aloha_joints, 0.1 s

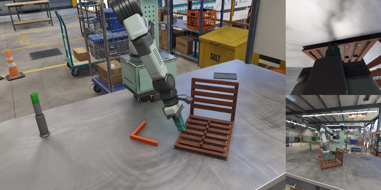R joints 39 59 28 122 33 -9 83, 424 -78 35, 27 22 -94, -62 79 1, 6. Camera 1164 -625 656, -80 40 -44, 47 88 -6
[0.685, 1.032, 0.482, 2.133, 0.568, -0.154, 1.454, 0.07]

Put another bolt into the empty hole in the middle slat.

[0.682, 1.036, 0.480, 2.130, 0.569, -0.157, 1.454, 0.04]
